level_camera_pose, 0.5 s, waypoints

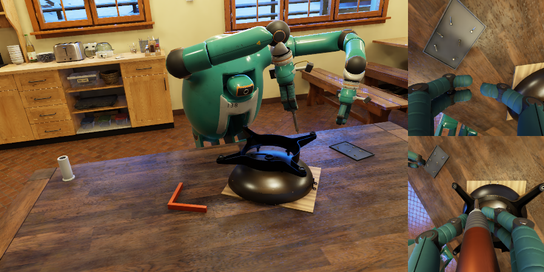R 263 317 913, 26 96 13, -33 21 -92, 18, tips 0 -19 146, 12 16 146, -12 17 147. L 512 484 1097, -18 98 -8, -52 -16 -84, 10, tips 0 14 129, 12 -13 130, -12 -13 130. Base. Camera 614, -3 41 91, 100 8 0
R566579478526596513467521408018t500500500i500500500m500500500 L628621524482598492448484416010t500500500i500500500m500500500 B500500500

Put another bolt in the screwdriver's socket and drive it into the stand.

R560579467506600502421507439003t500518492i500488495m500484494 L634631525499600500484500401009t500499500
